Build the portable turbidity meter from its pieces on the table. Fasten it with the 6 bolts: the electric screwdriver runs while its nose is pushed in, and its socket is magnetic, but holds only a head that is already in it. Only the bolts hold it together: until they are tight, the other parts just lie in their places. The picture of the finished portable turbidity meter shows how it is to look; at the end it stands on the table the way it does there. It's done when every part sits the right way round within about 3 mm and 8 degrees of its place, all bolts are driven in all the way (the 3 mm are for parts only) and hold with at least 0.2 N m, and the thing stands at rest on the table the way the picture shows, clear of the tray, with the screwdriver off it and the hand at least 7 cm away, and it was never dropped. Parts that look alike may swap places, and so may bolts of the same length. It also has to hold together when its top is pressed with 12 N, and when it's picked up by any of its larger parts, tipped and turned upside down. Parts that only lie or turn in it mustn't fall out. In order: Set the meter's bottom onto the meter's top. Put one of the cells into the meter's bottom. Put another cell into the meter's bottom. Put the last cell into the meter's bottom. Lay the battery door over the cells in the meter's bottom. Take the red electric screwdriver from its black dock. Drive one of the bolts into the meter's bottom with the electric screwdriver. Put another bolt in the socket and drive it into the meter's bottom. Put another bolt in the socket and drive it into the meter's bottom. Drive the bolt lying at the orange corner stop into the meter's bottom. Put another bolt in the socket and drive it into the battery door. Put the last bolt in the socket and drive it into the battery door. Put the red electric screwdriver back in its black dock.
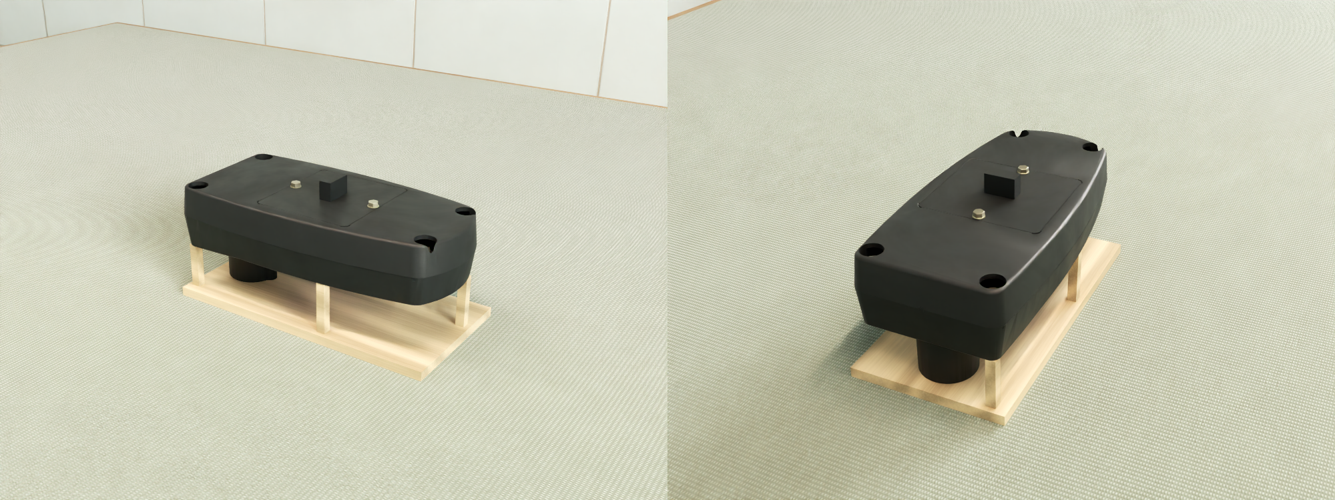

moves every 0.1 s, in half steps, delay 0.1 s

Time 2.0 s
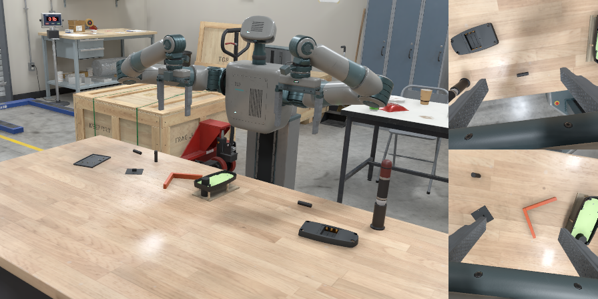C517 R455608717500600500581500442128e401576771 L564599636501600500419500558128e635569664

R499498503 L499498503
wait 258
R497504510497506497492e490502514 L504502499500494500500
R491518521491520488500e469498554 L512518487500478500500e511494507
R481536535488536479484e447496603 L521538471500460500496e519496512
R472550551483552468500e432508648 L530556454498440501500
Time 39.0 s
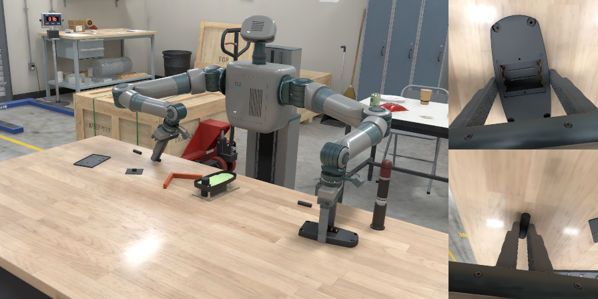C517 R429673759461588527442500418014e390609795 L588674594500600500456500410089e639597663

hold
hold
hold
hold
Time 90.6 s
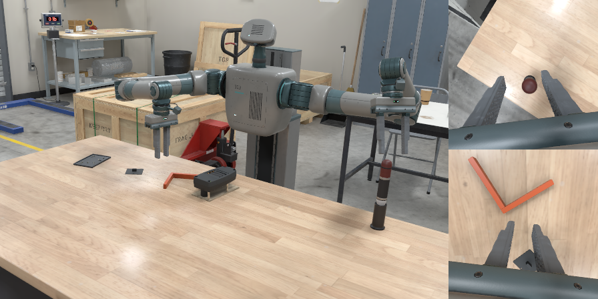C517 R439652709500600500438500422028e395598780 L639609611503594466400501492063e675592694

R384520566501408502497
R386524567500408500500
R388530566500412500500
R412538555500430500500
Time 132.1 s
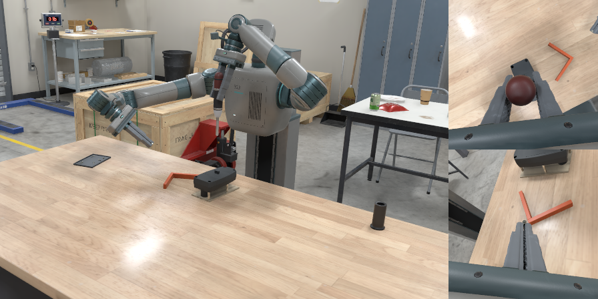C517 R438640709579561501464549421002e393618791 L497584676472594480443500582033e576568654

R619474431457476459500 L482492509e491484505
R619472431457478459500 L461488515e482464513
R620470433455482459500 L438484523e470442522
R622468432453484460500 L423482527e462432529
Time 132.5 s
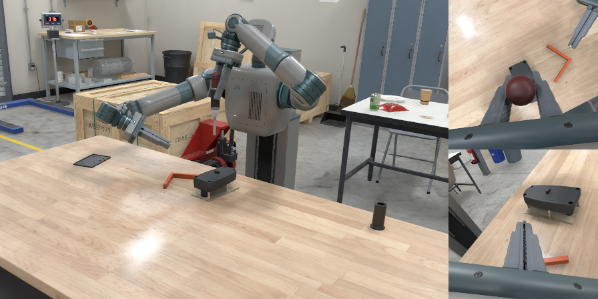C517 R457636698591541500485534407002e401628780 L492583678472594481443500582033e574563656

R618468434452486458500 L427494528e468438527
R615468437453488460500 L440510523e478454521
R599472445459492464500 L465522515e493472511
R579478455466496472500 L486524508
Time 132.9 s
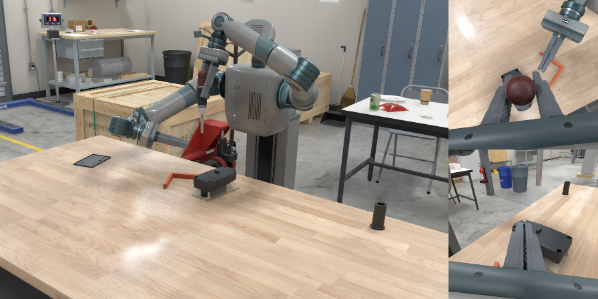C517 R476632687598520500498510400002e412638770 L481584681472594480443501582033e569554660

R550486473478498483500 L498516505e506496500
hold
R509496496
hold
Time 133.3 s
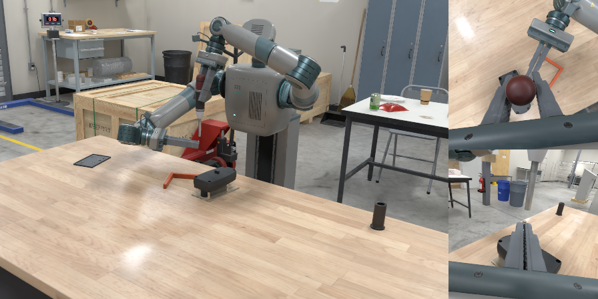C517 R482630683599512499499501400002e416642766 L480587681472594480443500582033e571554660

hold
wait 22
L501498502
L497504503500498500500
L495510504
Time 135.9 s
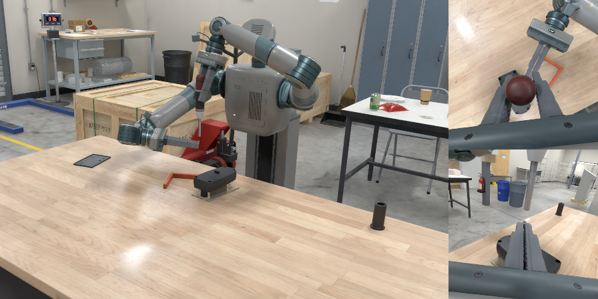C517 R482630683599512499499501400002e417642766 L480587681472594480443500582033e571554660

L495516504
L499518503
L501516504
L503510503
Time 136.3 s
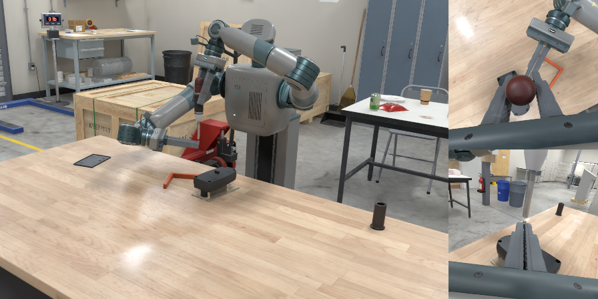C517 R482630683599512499499501400002e417642766 L479590682472594480443500582033e570555660

R501496504 L503508503
L501508502
L501512502
L501512502
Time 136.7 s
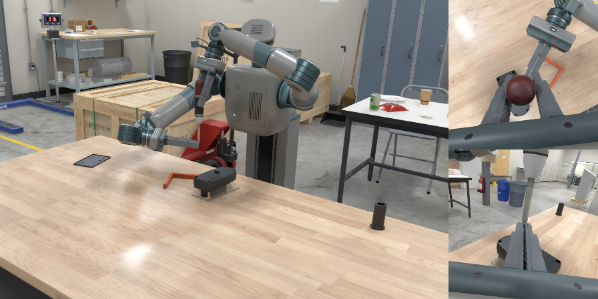C517 R482630683599513499499501400002e416642766 L479592682472594480443500582033e570557659

L501510502
hold
R503492501
L501502502
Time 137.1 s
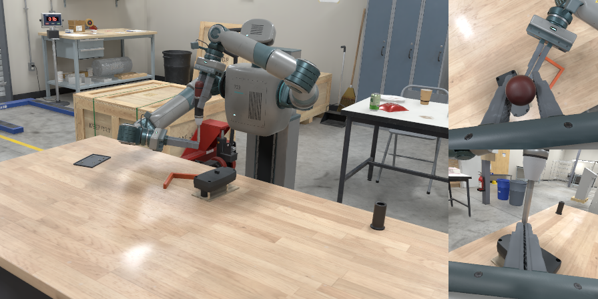C517 R482631683599513499499501400002e416642766 L479593682472594480443500582033e570557659

L501494502
L501488502
hold
R501496504499500498500
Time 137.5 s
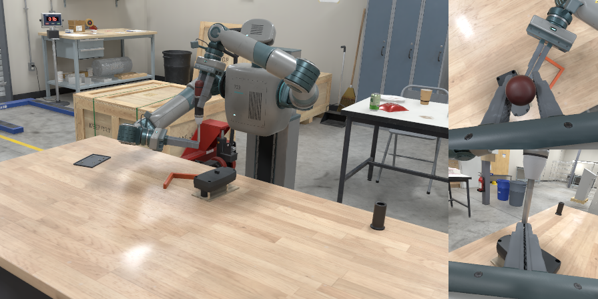C517 R482630683599513499499500400001e416642766 L480592681472594480443500582033e570556659

R501498502
hold
hold
L501496504e475546490
